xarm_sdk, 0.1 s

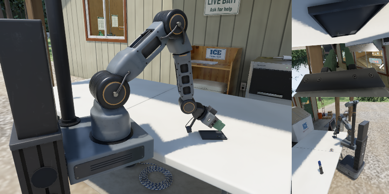R 547 -67 66, 75 -34 -57, 40 91 -1, 25. Base. Camera -137 -617 475, 46 83 -32, 88 -48 0
arm.set_servo_cartesian([546.7, -67.2, 66.0, -179.0, 55.3, 157.0])
arm.set_gripper_position(227)
base.move(0.0, 0.0, 0.0)

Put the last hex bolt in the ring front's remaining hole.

arm.set_servo_cartesian([547.7, -68.1, 50.4, -179.1, 55.3, 156.9])
